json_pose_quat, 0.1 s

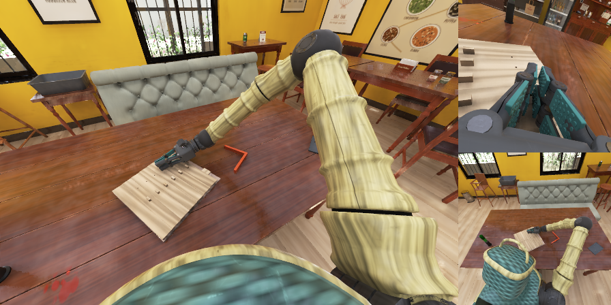R 630 186 53, -28 92 -26, 96 29 0, 6. Base. Camera 131 -16 551, 71 -14 -69, -20 -98 0
{"arm": {"position": [0.630, 0.186, 0.053], "rotation": [0.489, -0.471, -0.638, -0.364], "gripper": 0.006}, "base": [0.000, 0.000, 0.000]}

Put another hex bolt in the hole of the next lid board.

{"arm": {"position": [0.631, 0.186, 0.051], "gripper": 0.000}}
